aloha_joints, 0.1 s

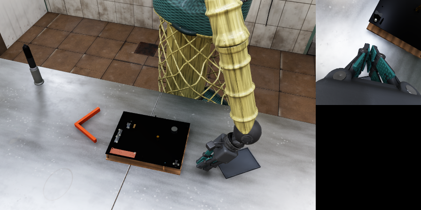R joints 120 26 3 103 111 49 -14, 617 -493 804, -28 -42 -87, -83 56 -1, 6. Torso joints 698. Base. Camera 1038 -957 1762, -58 36 -73, 53 85 0
[2.089, 0.456, 0.047, 1.801, 1.942, 0.847, -0.241, 0.05, 0.698, 0.000, 0.000, 0.000]

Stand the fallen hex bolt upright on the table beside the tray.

[2.102, 0.452, 0.049, 1.814, 1.926, 0.849, -0.266, 0.03, 0.698, 0.000, 0.000, 0.000]
